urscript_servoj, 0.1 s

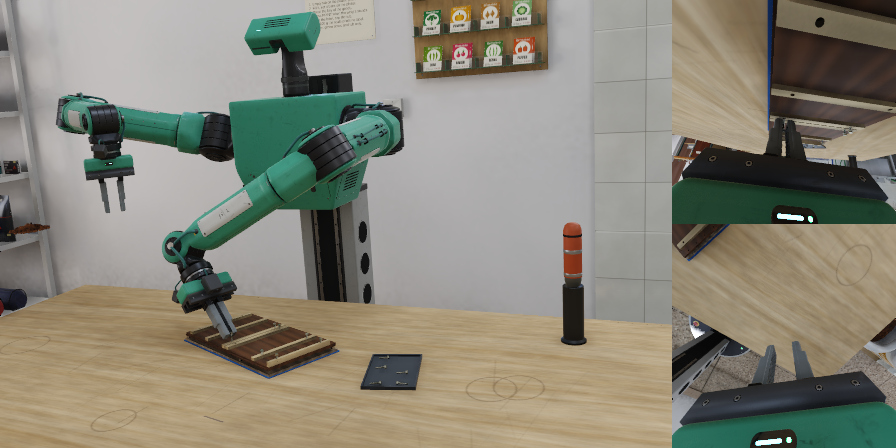R joints 119 61 -111 120 -75 87 12, 482 -293 272, -1 0 -100, 70 -71 -1, 24. L joints 90 7 -120 82 69 -95 -36, 638 108 46, 25 61 -75, -91 41 3, 6. Torso joints 597. Base. Camera 1797 937 528, -88 -43 -19, -42 90 -8
servoj([2.0832, 1.0616, -1.9375, 2.0985, -1.3125, 1.5268, 0.2078]) # right
rq_move(198) # right
servoj([1.5646, 0.1298, -2.0871, 1.4240, 1.2073, -1.6511, -0.6278]) # left
rq_move(241) # left
set_torso([0.597])
set_base([0.000, 0.000, 0.0000])

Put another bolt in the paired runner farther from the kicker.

servoj([1.5598, 0.1299, -2.0882, 1.4221, 1.2030, -1.6471, -0.6262]) # left
rq_move(255) # left
set_base([0.000, 0.000, -0.0001])
